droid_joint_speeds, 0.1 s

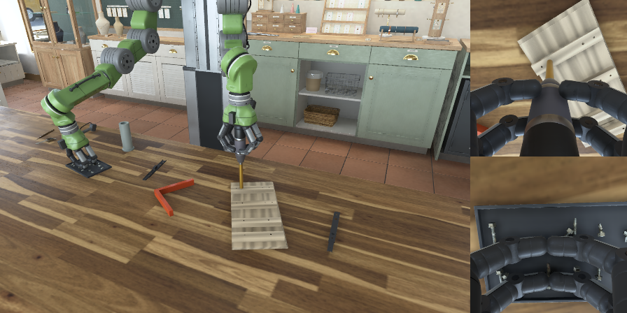R joints 0 13 47 21 38 -110 -42, 537 -187 3, -17 4 -99, 21 98 0, 0, tips 18 -7 129, 18 6 128, -18 7 129, -18 -7 129. L joints 28 -11 76 42 50 -135 -73, 470 405 148, 1 1 -100, 9 100 1, 13, tips 18 15 129, 18 -14 129, -18 -12 129, -18 13 129. Torso joints 724. Base. Camera 1277 778 589, -80 -39 -46, -43 90 -1

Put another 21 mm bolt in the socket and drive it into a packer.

[0.00, -0.01, 0.02, 0.00, 0.01, -0.02, 0.01, 1.00, 0.000, 0.000, 0.000, 0.000, 0.000, 0.000, 0.000, 0.000, 0.000, 0.000, 0.000, 0.000, 0.00, -0.01, 0.02, 0.00, 0.01, -0.02, 0.01, 1.00, 0.000, 0.000, 0.000, 0.000, 0.000, 0.000, 0.000, 0.000, 0.000, 0.000, 0.000, 0.000, 0.000, 0.000, 0.000, 0.00]
